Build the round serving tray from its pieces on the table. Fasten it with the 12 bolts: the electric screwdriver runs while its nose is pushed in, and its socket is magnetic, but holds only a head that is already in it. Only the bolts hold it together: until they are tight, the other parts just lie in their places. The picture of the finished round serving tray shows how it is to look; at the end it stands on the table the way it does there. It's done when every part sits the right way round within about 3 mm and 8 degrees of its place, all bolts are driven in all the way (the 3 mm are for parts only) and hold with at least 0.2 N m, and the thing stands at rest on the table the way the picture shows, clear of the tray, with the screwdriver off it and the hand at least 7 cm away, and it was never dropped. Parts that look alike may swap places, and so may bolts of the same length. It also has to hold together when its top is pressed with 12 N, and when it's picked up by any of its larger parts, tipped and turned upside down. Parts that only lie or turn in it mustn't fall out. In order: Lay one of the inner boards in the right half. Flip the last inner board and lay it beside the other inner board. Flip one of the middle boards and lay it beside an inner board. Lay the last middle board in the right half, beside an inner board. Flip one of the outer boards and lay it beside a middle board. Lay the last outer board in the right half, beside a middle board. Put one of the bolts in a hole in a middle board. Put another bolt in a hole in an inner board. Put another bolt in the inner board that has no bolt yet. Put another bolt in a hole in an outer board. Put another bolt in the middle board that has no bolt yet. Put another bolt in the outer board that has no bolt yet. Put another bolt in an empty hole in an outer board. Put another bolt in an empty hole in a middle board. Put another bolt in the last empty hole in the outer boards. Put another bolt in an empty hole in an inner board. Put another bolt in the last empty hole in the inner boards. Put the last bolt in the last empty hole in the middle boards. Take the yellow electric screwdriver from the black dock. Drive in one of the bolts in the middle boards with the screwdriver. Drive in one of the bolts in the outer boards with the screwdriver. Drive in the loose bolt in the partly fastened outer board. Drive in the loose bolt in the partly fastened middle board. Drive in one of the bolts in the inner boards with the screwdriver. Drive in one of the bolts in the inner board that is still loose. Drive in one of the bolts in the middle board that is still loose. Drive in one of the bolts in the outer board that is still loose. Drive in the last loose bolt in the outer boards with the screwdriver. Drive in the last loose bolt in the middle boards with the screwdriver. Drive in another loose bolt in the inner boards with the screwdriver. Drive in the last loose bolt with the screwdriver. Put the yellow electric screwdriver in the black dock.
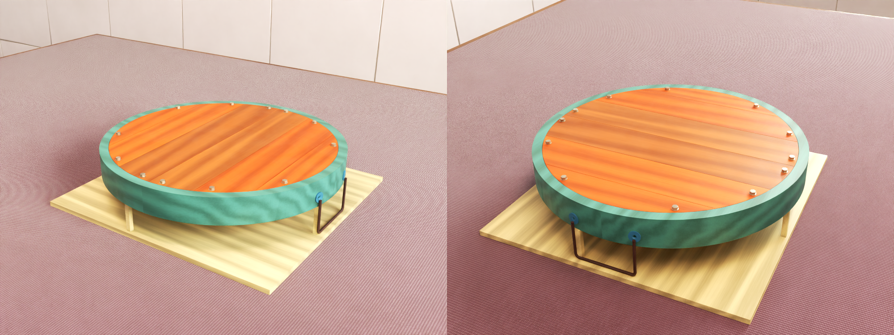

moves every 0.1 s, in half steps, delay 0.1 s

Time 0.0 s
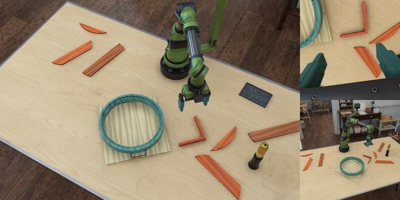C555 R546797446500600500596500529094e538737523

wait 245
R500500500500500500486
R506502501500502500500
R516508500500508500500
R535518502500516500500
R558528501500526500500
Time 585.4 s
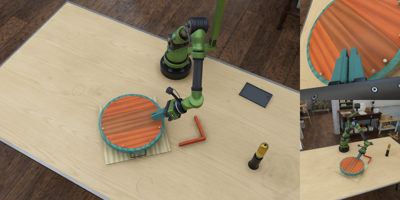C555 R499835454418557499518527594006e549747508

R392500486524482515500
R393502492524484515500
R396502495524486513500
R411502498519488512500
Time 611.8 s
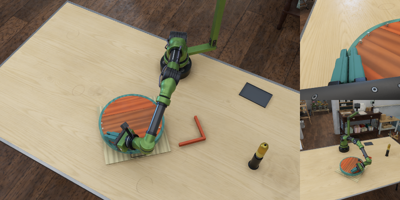C555 R453840433420542543547500588006e524789477

R500500500
R500502500
hold
hold
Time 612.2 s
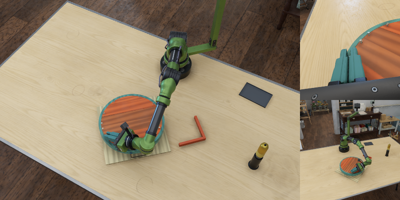C555 R453840433420542543547500588006e524790477

hold
hold
hold
hold
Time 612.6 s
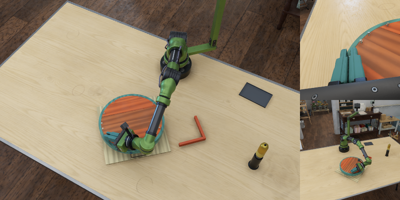C555 R453840433420542543547500588006e524790477

hold
hold
hold
hold
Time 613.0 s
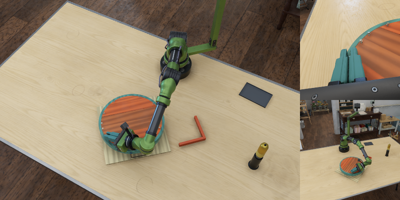C555 R453840433420542542547500588006e524790477

hold
hold
hold
hold
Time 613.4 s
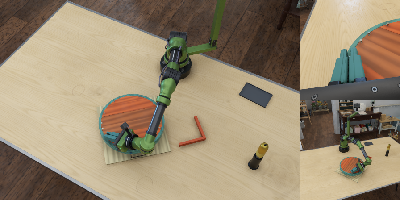C555 R453840433420542543547500588006e524790477

hold
R500500500
R500498500
R502498500
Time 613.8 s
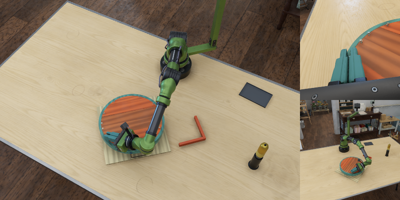C555 R453840433420542543547500588006e524790477

hold
R500500500
R498502500
hold
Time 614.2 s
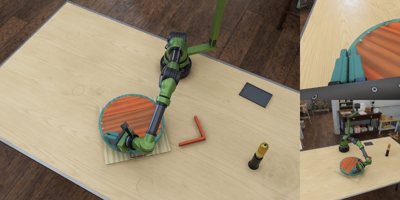C555 R453840433420542543547500588006e524790477

R499504502
R500504502
hold
hold
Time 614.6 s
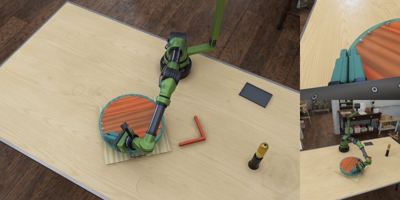C555 R453840433420542542547501588006e524790477

hold
hold
hold
hold
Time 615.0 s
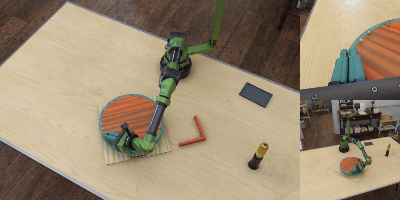C555 R453840433420542542547501588006e524790477

hold
hold
hold
hold
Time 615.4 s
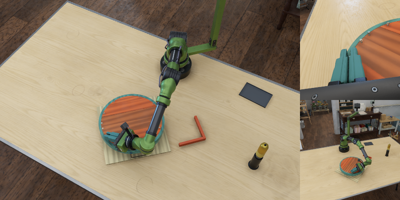C555 R453840433420542542547501588006e524790477

hold
hold
hold
hold
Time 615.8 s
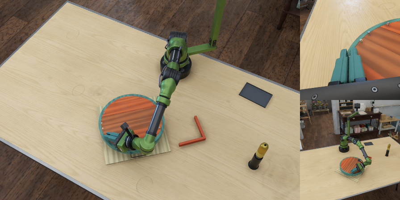C555 R453840433420542542547501588006e524790477

hold
hold
hold
hold
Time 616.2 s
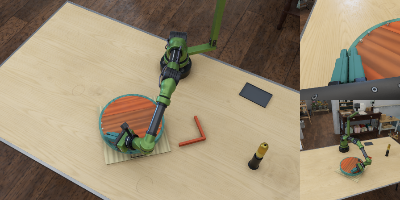C555 R453840433420542542547501588006e524790477

hold
hold
hold
hold
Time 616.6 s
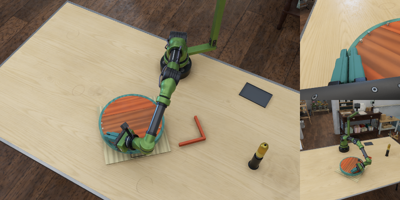C555 R453840433420542542547501588006e524790477

hold
hold
hold
hold
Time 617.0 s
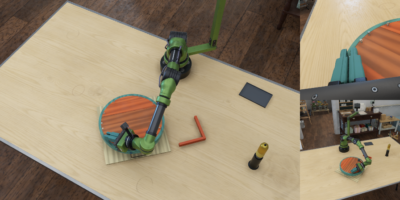C555 R453840433420542542547501588006e524790477

hold
hold
hold
hold
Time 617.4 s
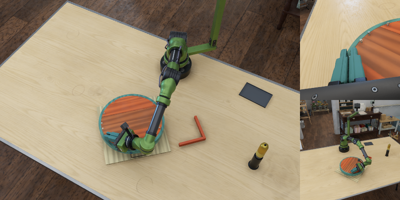C555 R453840433420542542547501588006e524790477

hold
hold
hold
hold
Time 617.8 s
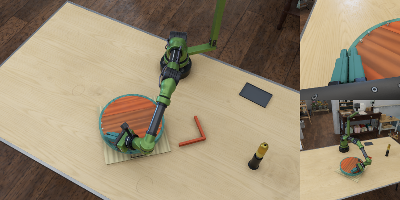C555 R453840433420542542547501588006e524790477

hold
hold
hold
hold
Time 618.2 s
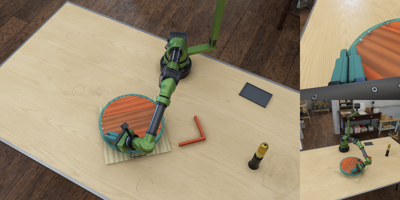C555 R453840433420542542547501588006e524790477

hold
hold
hold
hold
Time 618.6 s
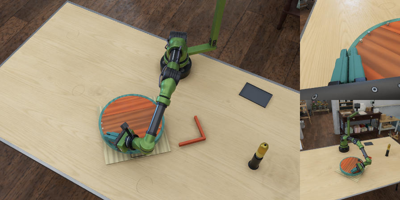C555 R453840433420542542547501588006e524790477

hold
hold
hold
hold
